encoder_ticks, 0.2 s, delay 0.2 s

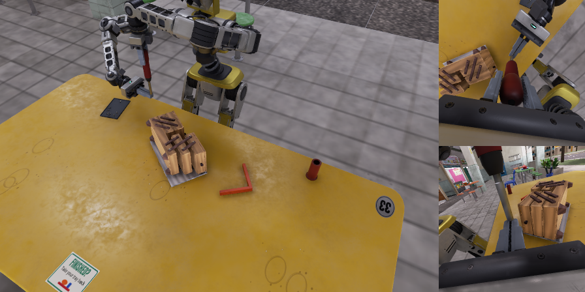R joints 33 74 -68 113 -15 48 -116, 315 -136 160, 0 99 -12, 100 0 0, 2. L joints 116 -8 -84 84 -65 94 24, 313 -127 345, 2 -1 -100, -94 -34 -1, 34. Torso joints 398. Base. Camera 1148 668 1008, -60 -32 -73, -47 88 0
2426,2892,1271,3338,1874,2599,728,2,3369,1960,1089,3002,1308,3114,2319,34,398,0,0,2048

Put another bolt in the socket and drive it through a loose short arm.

2425,2891,1273,3338,1880,2603,726,0,3372,1960,1093,2998,1312,3118,2316,0,398,0,0,2048
